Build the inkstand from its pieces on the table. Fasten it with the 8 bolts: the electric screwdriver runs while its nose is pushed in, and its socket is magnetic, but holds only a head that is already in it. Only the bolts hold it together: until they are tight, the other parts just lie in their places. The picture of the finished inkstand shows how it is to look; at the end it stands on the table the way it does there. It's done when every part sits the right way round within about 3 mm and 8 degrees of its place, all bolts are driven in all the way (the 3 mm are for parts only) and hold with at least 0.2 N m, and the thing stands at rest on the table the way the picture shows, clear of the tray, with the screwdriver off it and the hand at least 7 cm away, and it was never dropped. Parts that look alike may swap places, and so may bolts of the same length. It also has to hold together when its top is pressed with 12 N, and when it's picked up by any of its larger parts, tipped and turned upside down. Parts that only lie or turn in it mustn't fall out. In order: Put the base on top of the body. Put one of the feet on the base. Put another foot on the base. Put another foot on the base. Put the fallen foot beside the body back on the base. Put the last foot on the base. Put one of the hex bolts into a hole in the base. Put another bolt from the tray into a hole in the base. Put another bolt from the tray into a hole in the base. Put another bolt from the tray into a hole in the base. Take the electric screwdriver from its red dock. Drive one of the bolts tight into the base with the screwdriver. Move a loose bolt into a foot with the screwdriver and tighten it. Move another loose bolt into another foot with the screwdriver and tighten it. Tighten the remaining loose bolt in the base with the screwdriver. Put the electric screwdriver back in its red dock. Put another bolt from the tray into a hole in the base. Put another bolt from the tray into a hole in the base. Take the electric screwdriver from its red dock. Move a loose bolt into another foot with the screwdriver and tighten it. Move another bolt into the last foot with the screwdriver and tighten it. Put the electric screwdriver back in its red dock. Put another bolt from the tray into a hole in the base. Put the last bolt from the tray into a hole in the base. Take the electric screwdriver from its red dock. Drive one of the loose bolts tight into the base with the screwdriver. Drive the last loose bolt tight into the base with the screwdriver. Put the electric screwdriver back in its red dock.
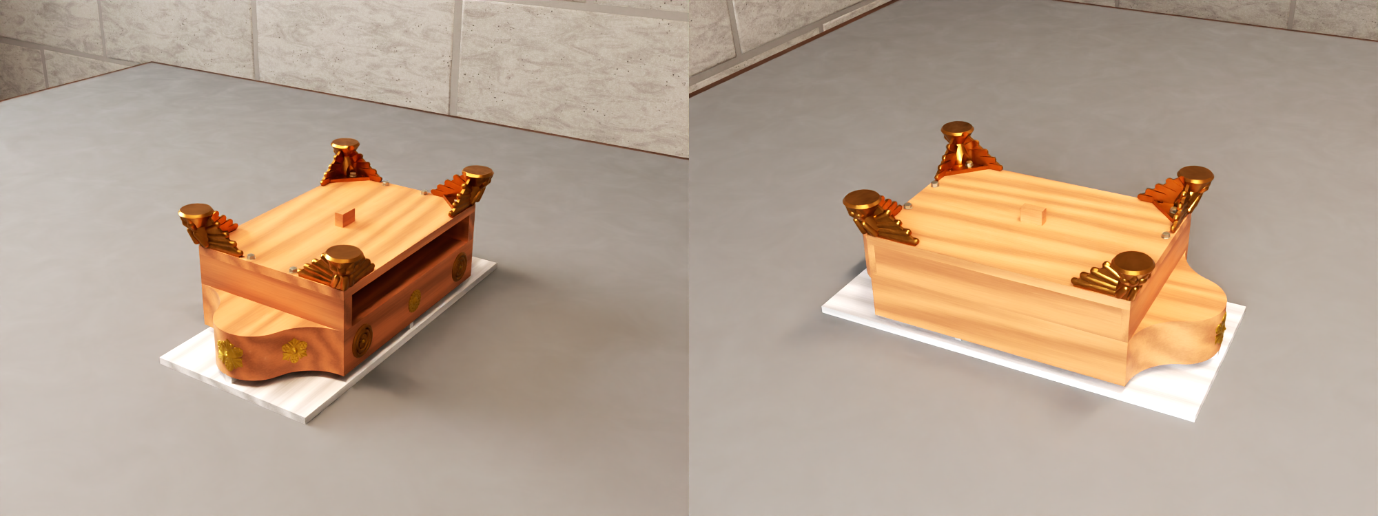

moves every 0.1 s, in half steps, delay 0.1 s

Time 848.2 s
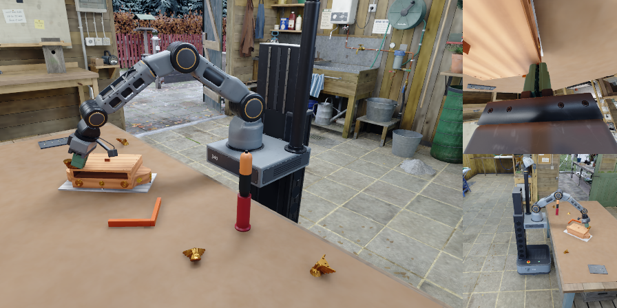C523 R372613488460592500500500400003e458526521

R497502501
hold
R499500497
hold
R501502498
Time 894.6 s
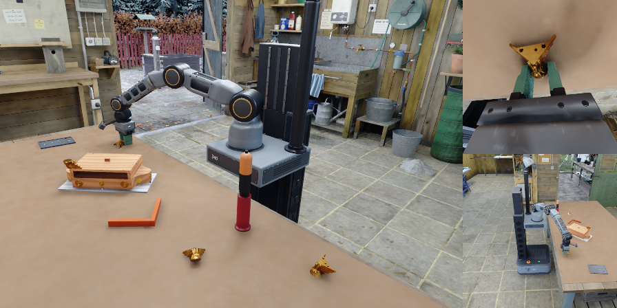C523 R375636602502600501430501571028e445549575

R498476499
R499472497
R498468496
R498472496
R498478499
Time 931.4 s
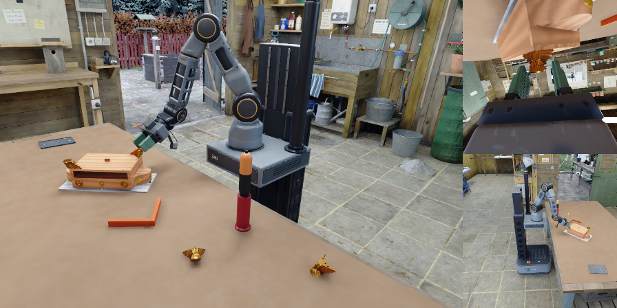C523 R414607521439553441569498427041e477503550

hold
R500500500
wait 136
R502498501
R504496505
R509492505499498502500
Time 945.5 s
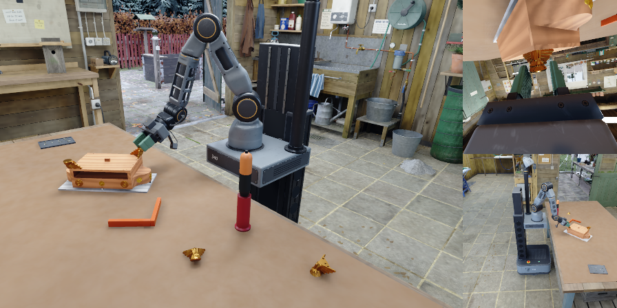C523 R415607521439553441569498427035e478502550

R513486501501494503500
R518480490504488505500
R523474470505478510500
R526472445510464515500
R529472421511452521500
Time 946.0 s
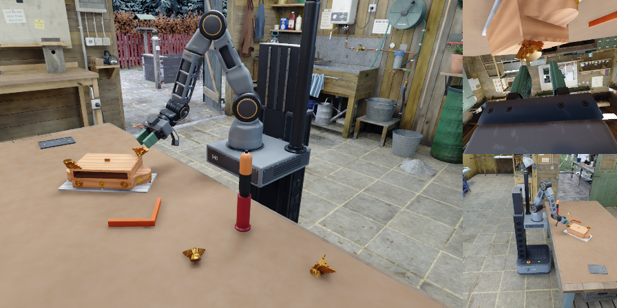C523 R420602515445552434579506439035e483499549

R531472406513446524500
R538472399511442528500
R545472399512438531500
R550472402509438531500
R554474406509438531504
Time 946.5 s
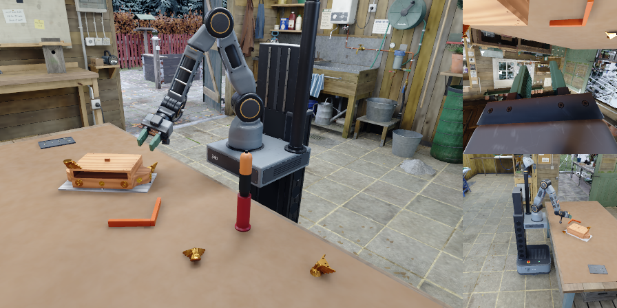C523 R430595491472549418594533488035e488498542

R556474410508440533500
R557476413505440534500
R557478417505440534500
R554482423504440535500
R551482428502440536500
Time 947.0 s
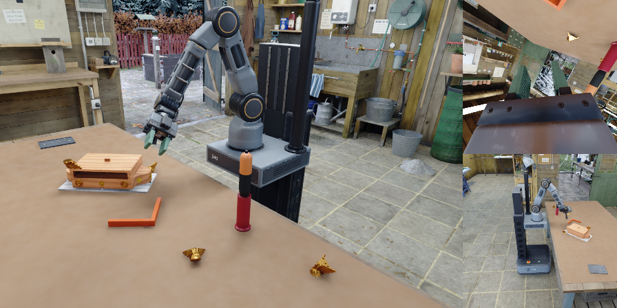C523 R445589469502551414573558536039e491498536

R548484431499440537500
R547486433499440537500
R545488436498442538503
R543490440498442538500
R541492443496444537500
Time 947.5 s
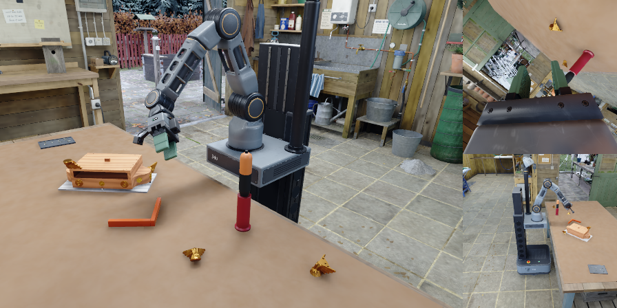C523 R457586452529555422522576562039e491499529

R540494445494444536500
R536498447493444538496
R535500449493444538500
R537502450493442538500
R537506454493442535506
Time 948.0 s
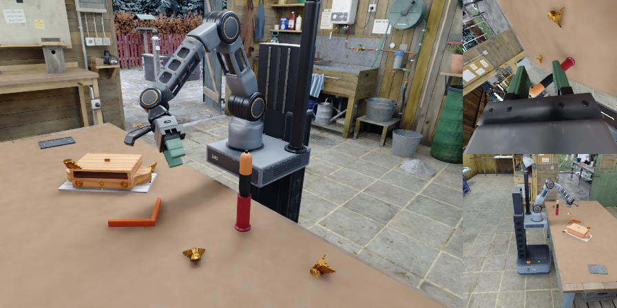C523 R467585438545564438464576554041e490503520

R535508458493442535500
R535510458493442535500
R535512458493444535500
R537516462493442535500
R538520464492442533500
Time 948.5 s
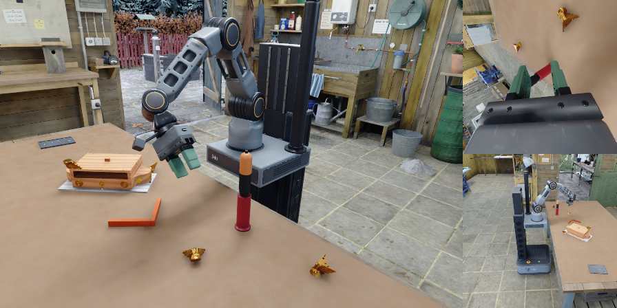C523 R476588428550576459422560518038e491507510

R541522466492440533505
R542524469495440532500
R547526472496440530500
R550530474497440528503
R554532476498438527500
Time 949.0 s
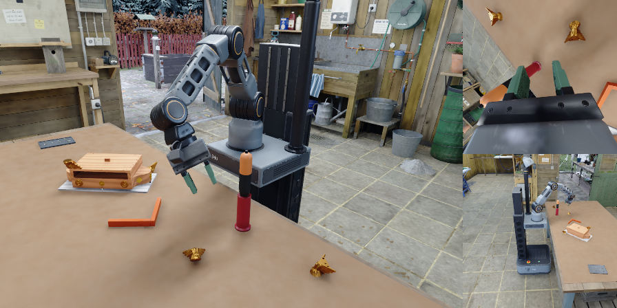C523 R488595420543588481412536469043e495513500

R560532478498436527500
R565534478499436525500
R571536480499436525500
R575540480500436523500
R581542478499438521500
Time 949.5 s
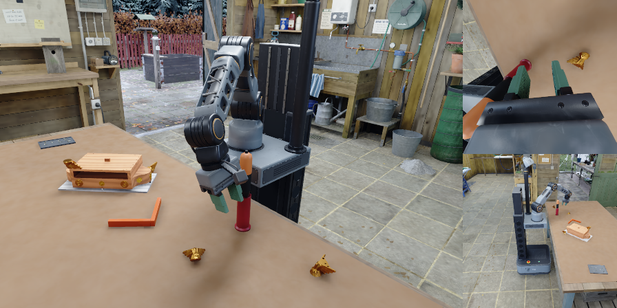C523 R505604414527596502439519423041e505521490

R585542474499438521500
R592544471498440520505
R594542468497442517500
R593542465495446516500
R595542459492452514500
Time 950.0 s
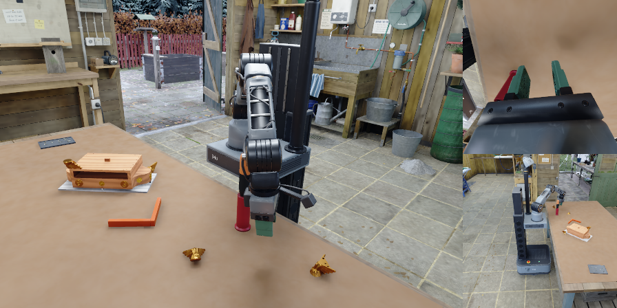C523 R528615407507599509485510402041e520533480

R592542460490458513506
R583540459488466509500
R568538464490474505497
R550538472492482502500
R532538482493490500500
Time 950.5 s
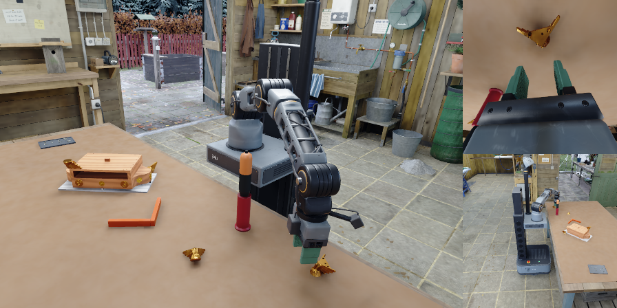C523 R548626397498600502513502401046e532549475

R515534490496496500500
R504526498497498501500
R500518500
R499508502
R499504502
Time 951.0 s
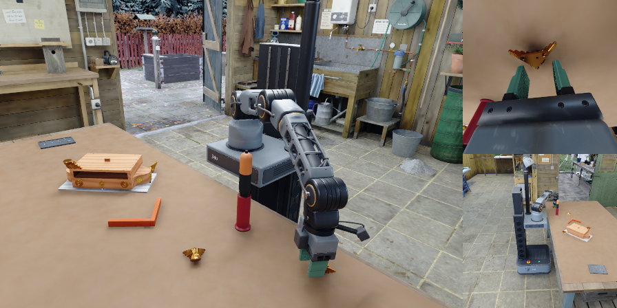C523 R550632396498600500516500401044e533553474

hold
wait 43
R500500500500500500497
R503504499
R504508500500500500490
R505516503
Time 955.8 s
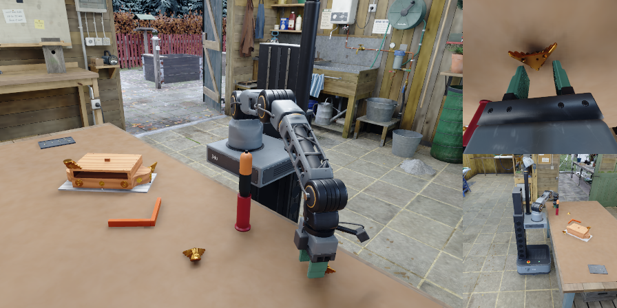C523 R551633396498600500515500401035e533554474

R505518503
R503516502
R500510500
hold
hold
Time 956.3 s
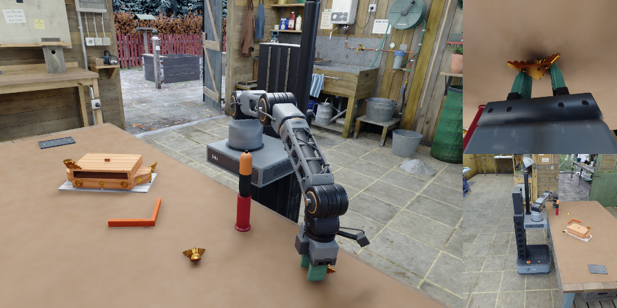C523 R551636396498600500515500401034e533556474

R500500500500500500504
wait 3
R500498500500500500504
R500498500500500500497
hold
hold
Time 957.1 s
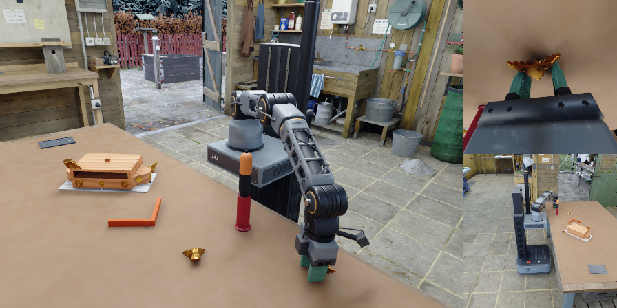C523 R551636396498600500515500401038e534556474

hold
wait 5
R500502500
R499504502
R499504502
R500504500
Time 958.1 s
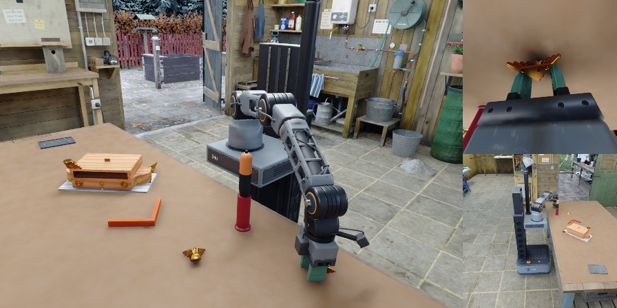C523 R551637397498600500515500401035e533556474

R500504500
R500504500
R499506502
R500500500
hold
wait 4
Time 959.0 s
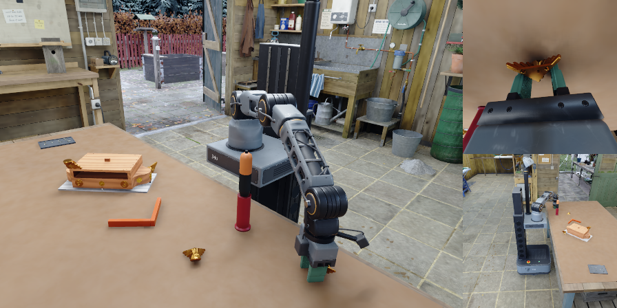C523 R551637396498600500515500401035e534556474

hold
hold
hold
R500500500500500500497
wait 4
R499500502500500500497
hold
R500500500500500500497
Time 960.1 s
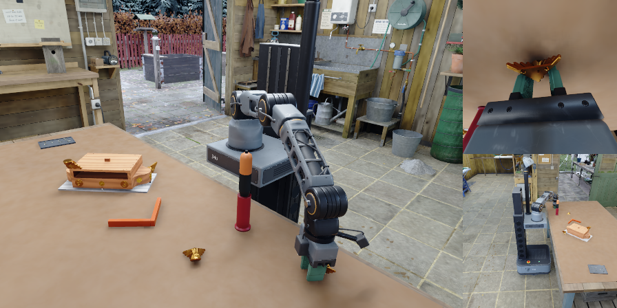C523 R551637397498600500515500401029e534556474

hold
R500500500500500500497
hold
hold
R500500500500500500497
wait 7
R500500500500500500496
R500498500500500500509
hold
R502494501
R502492501
R504490500
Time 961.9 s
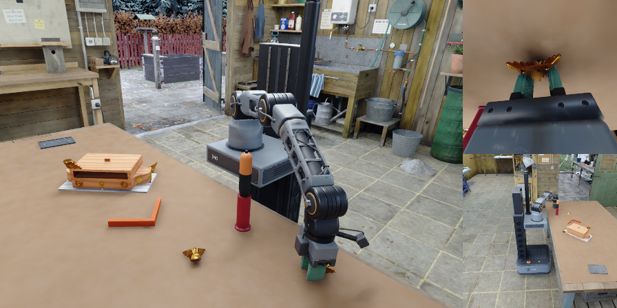C523 R551636397498600500515500401028e534556474

R504492500
R504492500
R504494500
R504496500
R504498500500500500515
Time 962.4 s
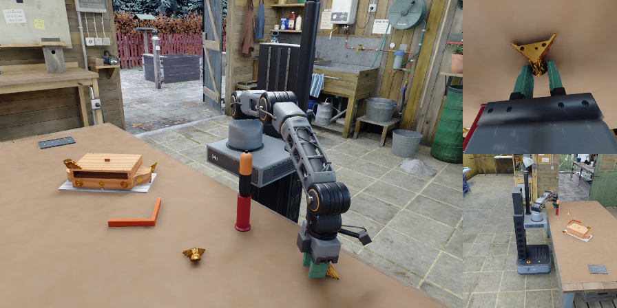C523 R552635397498600500515500401028e534555474

R502498501500500500507
hold
hold
R500502500500500500497
hold
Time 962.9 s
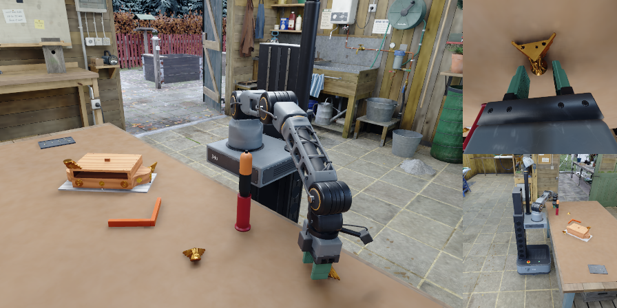C523 R553634397497600500515500401040e534555474

hold
hold
hold
R500498500500500500497
hold
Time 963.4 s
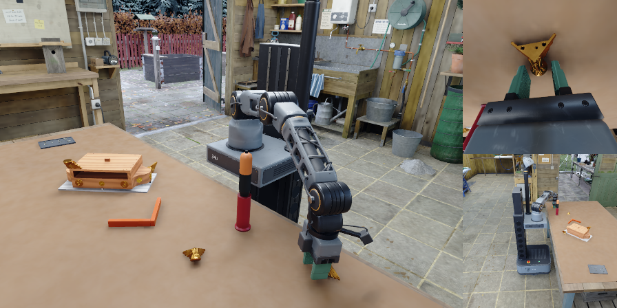C523 R553634397497600500515500401039e534555474

hold
R500500500500500500496
hold
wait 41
R499502502
R499506502
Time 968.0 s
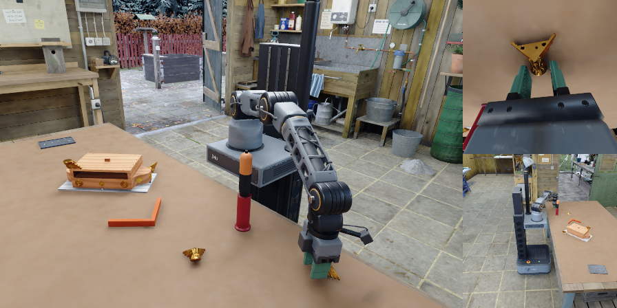C523 R553634397497600500515500401035e534555474

R500508500
R500508500
R500506500
hold
hold
